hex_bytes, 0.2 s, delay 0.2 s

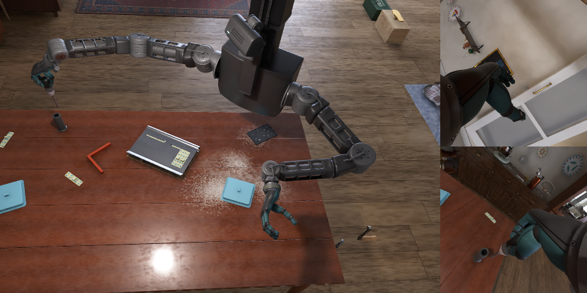R -726 1114 1142, -3 100 4, -100 -3 -6, 24, tips 15 29 123, 20 64 124, 4 71 124, -12 65 122. L 311 1067 447, 60 0 -80, 80 0 60, 75, tips 15 -2 125, 21 -92 126, 4 -92 125, -12 -92 122. Base. Camera 1419, 6 80 59, 100 -8 0

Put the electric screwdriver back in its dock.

800800800800800800E8F800800800800800800800800800800800800800800800800800800383800800800800800800800800800800800800800800800
